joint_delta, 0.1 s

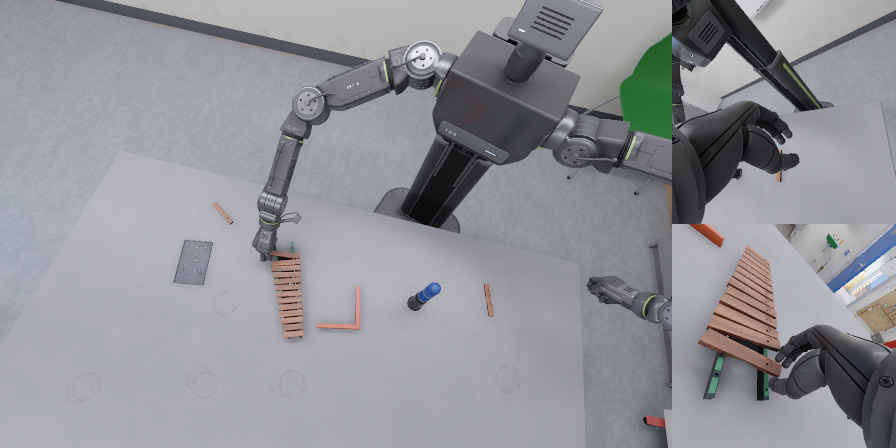R joints 61 50 -96 60 87 -19 0, 598 -369 31, 0 -1 -100, 98 22 0, 21, tips 13 22 104, 20 56 105, 6 56 105, -8 34 51, -18 33 46. L joints 7 111 -43 97 136 -81 -143, 253 496 230, 0 1 -100, 55 83 1, 21, tips 12 -22 105, 20 -56 105, 5 -56 105, -8 -34 56, -18 -33 50. Torso joints 782. Base. Camera 831 -33 1137, -36 -17 -92, -53 84 5

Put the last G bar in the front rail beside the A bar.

R513500479536240469856499t500500500i500500500m500500500r500500502l500500501 L500500500499501499500499t500500500m500500500r500500499l500500499
